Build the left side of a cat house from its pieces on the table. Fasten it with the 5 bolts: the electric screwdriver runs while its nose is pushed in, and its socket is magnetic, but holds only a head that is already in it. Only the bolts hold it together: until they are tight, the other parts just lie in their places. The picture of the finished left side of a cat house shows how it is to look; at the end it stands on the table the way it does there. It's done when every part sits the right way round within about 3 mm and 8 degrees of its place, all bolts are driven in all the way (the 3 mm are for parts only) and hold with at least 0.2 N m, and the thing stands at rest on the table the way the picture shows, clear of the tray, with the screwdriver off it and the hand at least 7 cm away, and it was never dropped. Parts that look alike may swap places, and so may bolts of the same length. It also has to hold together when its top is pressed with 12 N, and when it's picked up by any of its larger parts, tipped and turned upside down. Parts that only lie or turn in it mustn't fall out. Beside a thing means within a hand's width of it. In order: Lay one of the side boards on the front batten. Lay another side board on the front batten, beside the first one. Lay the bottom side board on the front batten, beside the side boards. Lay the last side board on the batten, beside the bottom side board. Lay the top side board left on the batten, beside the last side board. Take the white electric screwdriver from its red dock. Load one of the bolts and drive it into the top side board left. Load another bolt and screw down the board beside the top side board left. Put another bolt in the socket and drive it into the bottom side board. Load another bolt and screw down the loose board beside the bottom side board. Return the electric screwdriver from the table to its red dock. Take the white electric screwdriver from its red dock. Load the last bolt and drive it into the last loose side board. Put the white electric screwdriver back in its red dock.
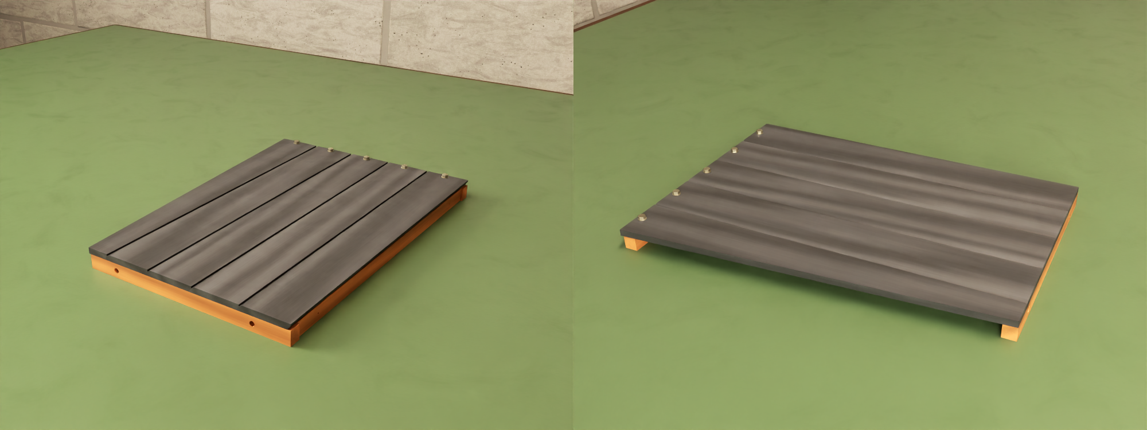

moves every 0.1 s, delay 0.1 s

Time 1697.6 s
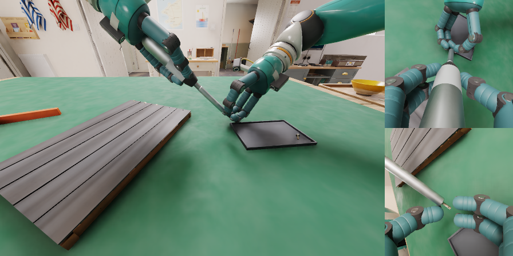C533 R519535311434566464539571558010t500486630i512513631m488513631e611473284 L495514312569572499534466413017t500520645i512484646m488486645e389481280

hold
hold
hold
hold
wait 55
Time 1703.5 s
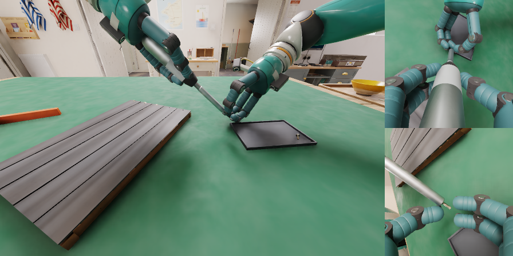C533 R519535311434566464539571558010t500486630i512513631m488513631e611473284 L495514312569572499534466413017t500520645i512484646m488486645e389481280

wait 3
R503503499501499500500 L497497501
R508507499502497500500 L492492501500500501500
R511507499506492502500e502500498 L489488506501501506500
R510501499512486504500 L489487513502502515500
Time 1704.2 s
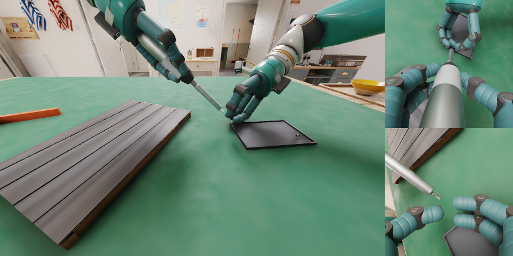C533 R522537311435566463535569563010t500486630i512513631m488512630e612473284 L492511313567575499535468412017t500520645i512484646m488486645e388478280

R509497498517480505500 L490487521503503523500
R508495497520476505500 L490486526503504528500
R509494497522475505500 L490485528504504531500
R509494497522474506500 L489486526504504532500
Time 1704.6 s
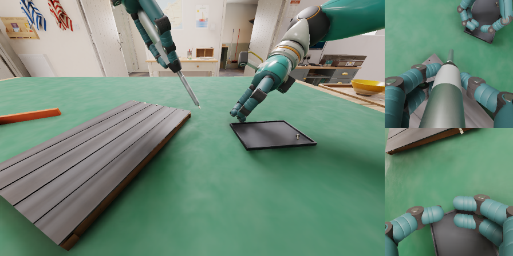C533 R526536310442573463505548587010t500486630i512513631m488513631e613472283 L487506324533594500539487409017t500520645i512484646m488487645e402465291

R509495497521474506500 L490490523504504529500
R509495496520473506500e504494498 L491497520503504524500
R508495496519473506500 L493505514502503517500
R508495496519472506500 L495510507502501509500
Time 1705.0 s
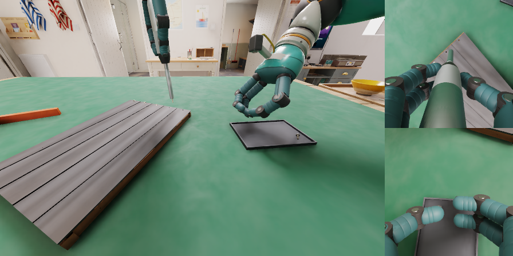C533 R530534308450579464465519592010t500486630i512513631m488513631e615470282 L482505332499600503536503407017t500520645i512484646m488487645e417457298

R509495496518472505500 L498508502
R509497496517471505500 L500505499
R510497497517471505500e502495498
R510497497516471505500
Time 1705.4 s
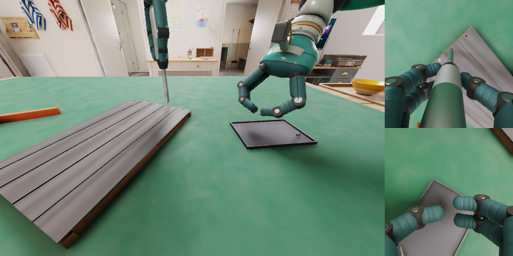C533 R535532307458584466429492570010t500486630i512513631m488513631e616469280 L482507333496600504536506407017t500520645i512484646m488487645e417457298

R510497497515470504500
R510498497514469504500
R510498497514469505500
R509499497513469505500
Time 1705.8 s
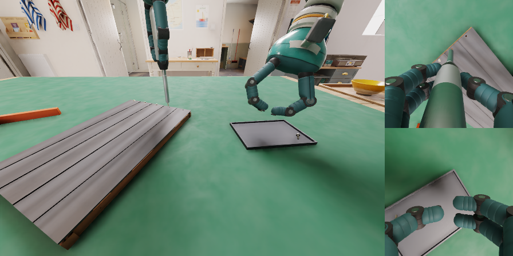C533 R539531306467589469407475527010t500486630i512513631m488513631e617468279 L482507333496600504536506407017t500520645i512484646m488487645e417458298

R509499497512469504500e501496499
R509499497511468503500
R509498497511468503500
R509499497510467503500
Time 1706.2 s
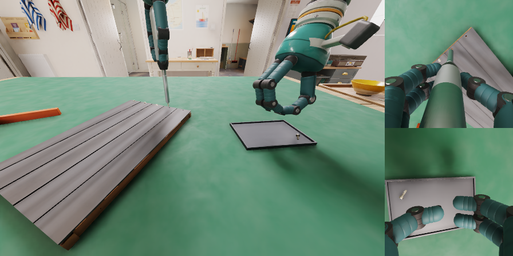C533 R543531304477593471408470477010t500486630i512513631m488513631e618467279 L482507333496600504536506407017t500520645i512484646m488487645e417458298

R510499497509467503500
R509500496508467503500
R509500496507467503500e501496499
R509500497507467503500
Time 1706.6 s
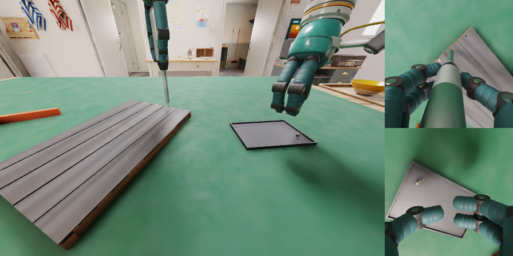C533 R548531303486595474432471432010t500486630i512513631m488513631e618467278 L482507333496600505536506407017t500520645i512484646m488487645e417458298

R510500497506467502500
R510501497505467502500
R509501497504466501500
R508502496504466501500
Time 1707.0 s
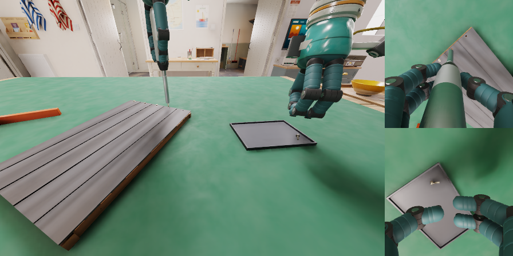C533 R552531302496597477475477406010t500486630i512513631m488513631e619467278 L482507333496600504536506407017t500520645i512484646m488487645e417458298

R507508496504470501500
R507517497503476501500e502503498 Li500524489
R505521498502484501500
R502519499
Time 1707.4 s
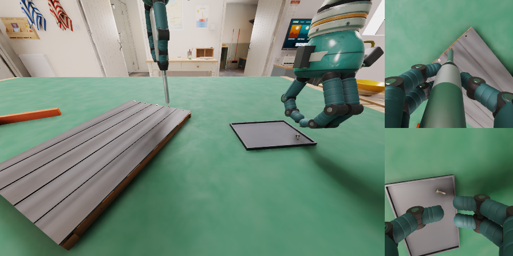C533 R555537301502598481511481402010t500486630i512513631m488513631e619468277 L482507333496600505536506407017t500520645i512484646m488487645e417458298

R500513499
R500506500500500500500
hold
hold
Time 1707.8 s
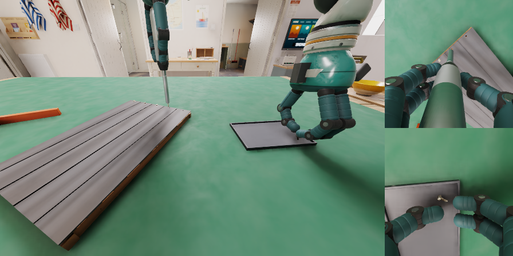C533 R555541301502598481512481403010t500486630i512513631m488513631e619470277 L482507333496600505536506407017t500520645i512484646m488487645e417458298

hold
hold
hold
hold
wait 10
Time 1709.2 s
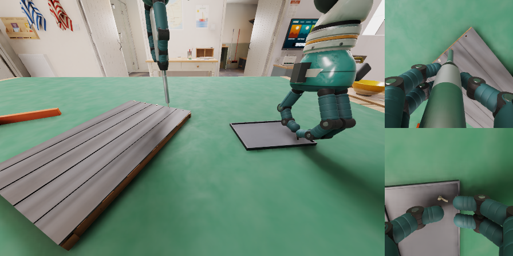C533 R555541301502598481512481402010t500486630i512513631m488513631e619470277 L482507333496600505536506407017t500520645i512484646m488487645e417458298

hold
hold
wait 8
L499499500499500500500
L498498500499501501500
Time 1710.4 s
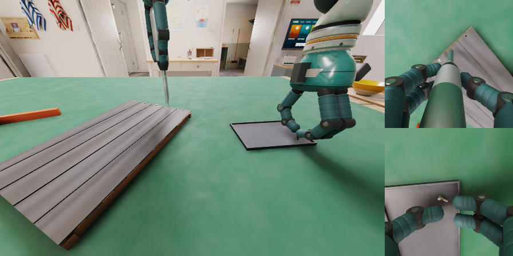C533 R555541301502598481512481402010t500486630i512513631m488513631e619470277 L482507333496600504536505407017t500520645i512484646m488487645e417458298

L499498500499501501500
hold
hold
hold
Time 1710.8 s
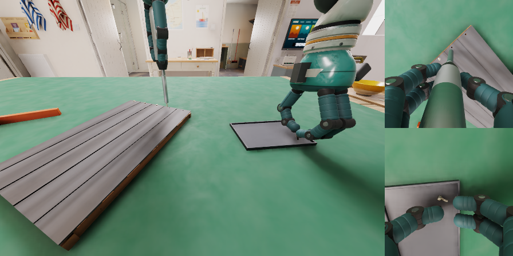C533 R555541301502598481512481402010t500486630i512513631m488513631e619470277 L481507333495600503535504406017t500520645i512484646m488487645e418458298

hold
hold
hold
hold
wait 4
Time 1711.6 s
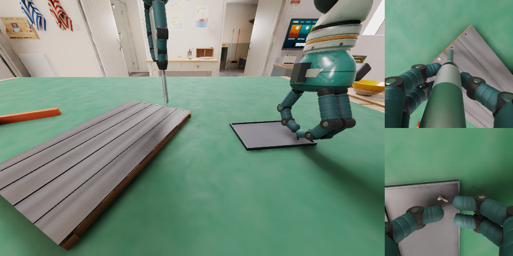C533 R555541301502598481512481402010t500486630i512513631m488513631e619470277 L481507333495600503535505406017t500520645i512484646m488487645e418457298

hold
hold
hold
hold
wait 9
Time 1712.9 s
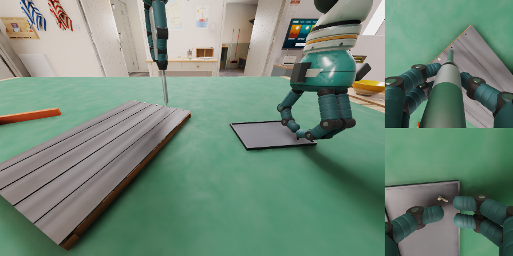C533 R555541301502598481512481402010t500486630i512513631m488513631e619470277 L481507333495600503535505406017t500520645i512484646m488487645e418457298

hold
hold
hold
hold
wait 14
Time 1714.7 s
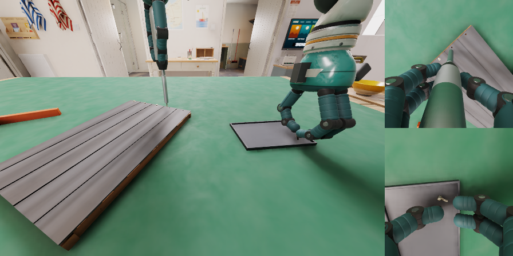C533 R555541301502598481512481402010t500486630i512513631m488513631e619470277 L481507333495600503535505406017t500520645i512484646m488487645e418457298

L502500500
L504500501
L504501501
L503501500
L501501499
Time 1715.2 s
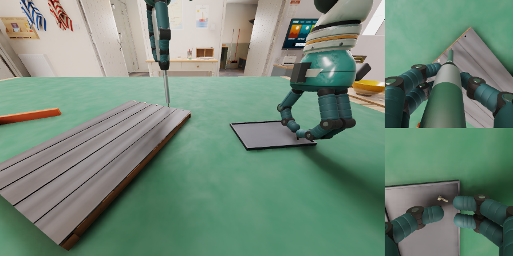C533 R555541301502598481512481402010t500486630i512513631m488513631e619470277 L483508333495600503535505406017t500520645i512484646m488487645e419458298

L500501499
L500501500
L500501500
hold
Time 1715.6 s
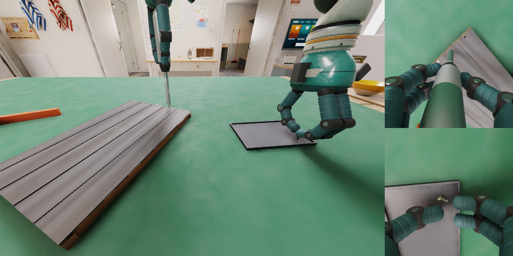C533 R555541301502598481512481402010t500486630i512513631m488513631e619470277 L483508333495600503535505406017t500520645i512484646m488487645e419458299

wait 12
L500499500
L500497500
L500497501
hold
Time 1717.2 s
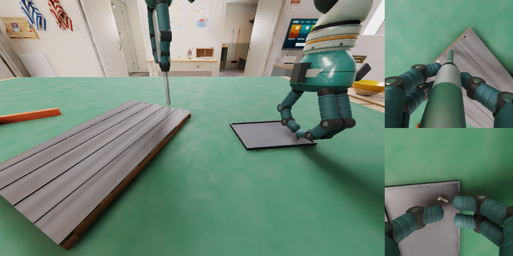C533 R555541301502598481512481402010t500486630i512513631m488513631e619470277 L483508333495600503535505406017t500520645i512484646m488487645e419458298

hold
L501501500
hold
L500501501
hold
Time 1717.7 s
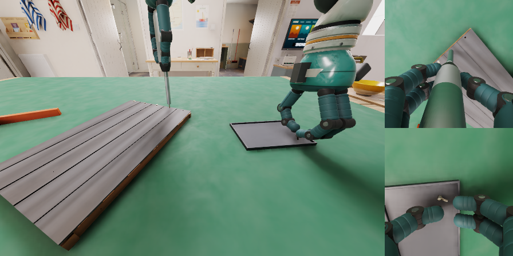C533 R555541301502598481512481402010t500486630i512513631m488513631e619470277 L483508333495600503535505406017t500520645i512484646m488487645e419458299

L500500500
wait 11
L500501500
L500503500
L500505499
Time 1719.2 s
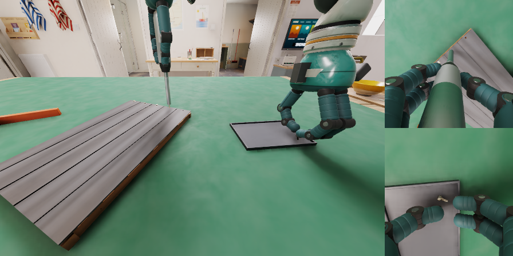C533 R555541301502598481512481402010t500486630i512513631m488513631e619470277 L483509333495600503535505406017t500520645i512484646m488487645e419459299

L500504500
L500503500
L500504500
hold
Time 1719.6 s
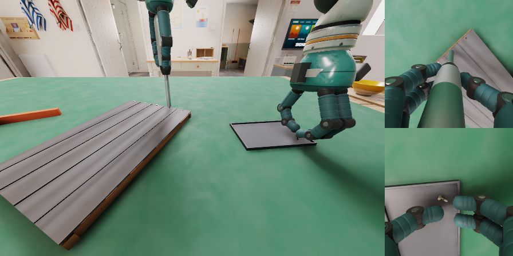C533 R555541301502598481512481402010t500486630i512513631m488513631e619470277 L483510333495600503535505406017t500520645i512483646m488487645e419459299

Lm500518492
L499504500
hold
hold
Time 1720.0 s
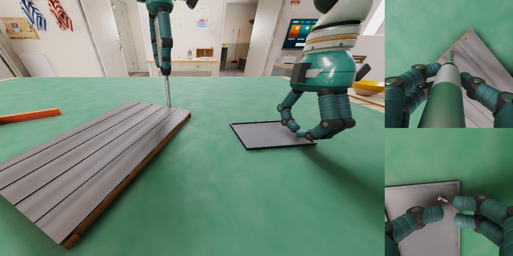C533 R555541301502598481512481402010t500486630i512513631m488513631e619470277 L483511333495600503535505406017t500520645i512483646m488487645e419459299

hold
L499504500
hold
hold
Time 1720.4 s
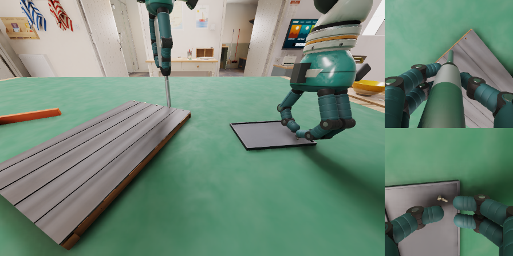C533 R555541301502598481512481402010t500486630i512513631m488513631e619470277 L483511333495600503535505406017t500520645i512483646m488487645e419460299

L500504500
hold
hold
L499504500
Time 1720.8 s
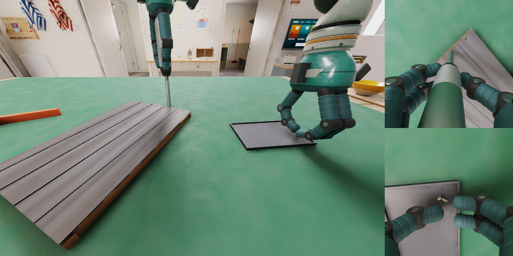C533 R555541301502598481512481402010t500486630i512513631m488513631e619470277 L483511333495600503535505406017t500520645i512483646m488487645e419460299

hold
L499504500
hold
L499505500
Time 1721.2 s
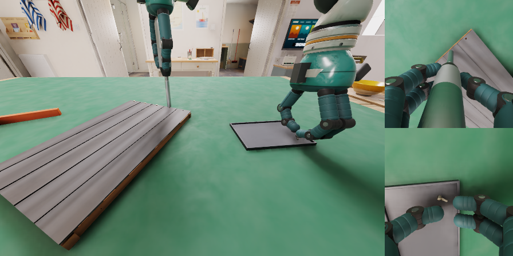C533 R555541301502598481512481402010t500486630i512513631m488513631e619470277 L483511333495600503535505406017t500520645i512483646m488487645e419460299

hold
hold
hold
hold
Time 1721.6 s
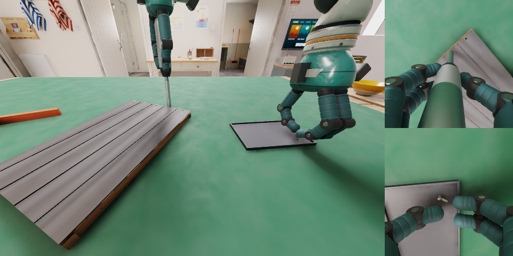C533 R555541301502598481512481402010t500486630i512513631m488513631e619470277 L483511333495600503535505406017t500520645i512483646m488487645e419460299

hold
hold
hold
L500505500
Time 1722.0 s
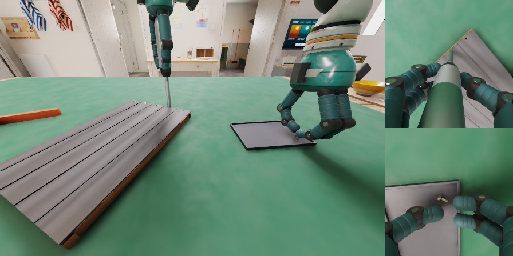C533 R555541301502598481512481402010t500486630i512513631m488513631e619470277 L483511333495600503535505406017t500520645i512483646m488487645e419460299

hold
L499504500
hold
L499504500
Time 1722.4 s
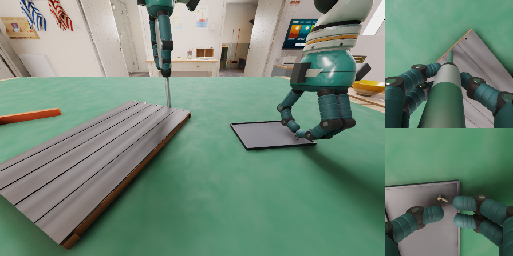C533 R555541301502598481512481402010t500486630i512513631m488513631e619470277 L483512333495600503535505406017t500520645i512483646m488487645e419460299

hold
L499505500
hold
hold
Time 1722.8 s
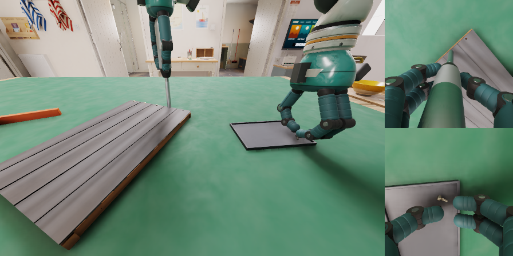C533 R555541301502598481512481402010t500486630i512513631m488513631e619470277 L483512333495600503535505406017t500520645i512483646m488487645e419460299

hold
hold
hold
L500505500
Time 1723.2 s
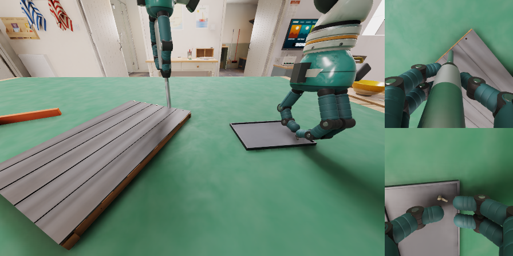C533 R555541301502598481512481402010t500486630i512513631m488513631e619470277 L483512333495600503535505407016t500519644i512482647m488490644e419460299

Li500528487m500513494
Lt500474487i500530486m500508497
Li500531486m500506498
Lt500483491i500522491m500508497
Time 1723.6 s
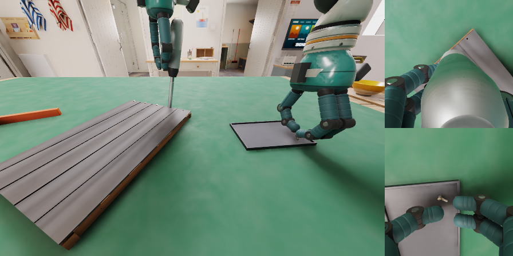C533 R555541301502598481512481402010t500486630i512513631m488513631e619470277 L483513333495600503535505407000t500503638i512499640m488498641e419461299

L500501500t500487494i500510497m500511495
Li500510496m500512495e501514501
Lt500486493i500512495
Lt500486492i500513494m500512495
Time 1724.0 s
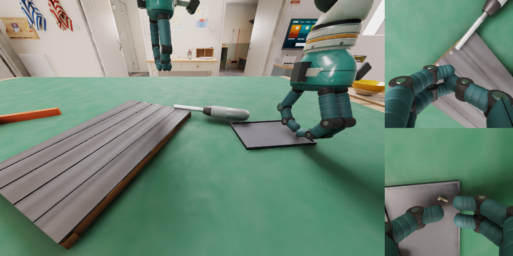C533 R555541301502598481512481402010t500486630i512513631m488513631e619470277 L483513333495600503535504406000t500503639i512499642m488499642e419464299

L500500500t500485491i500514494m500513494
R500500500 L500500500t500484491i500514493
Li500514493m500513494
Lm500514493
